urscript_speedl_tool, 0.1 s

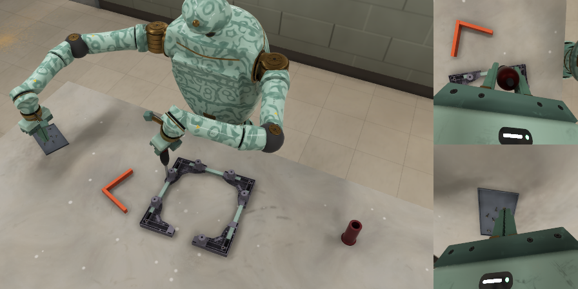R -670 1079 1002, 0 100 0, -50 0 -87, 2. L -186 960 843, -33 90 28, 66 0 75, 32. Base. Camera 1134, 0 74 67, 100 0 0

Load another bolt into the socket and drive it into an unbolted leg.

speedl(in_tool([0.029, -0.014, -0.006, 0.00, 0.07, -0.01]), a=5) # right
rq_move(255) # right
speedl(in_tool([0.011, -0.002, 0.002, 0.02, -0.05, 0.01]), a=5) # left
rq_move(205) # left
set_base([0.000, 0.000, 0.00])
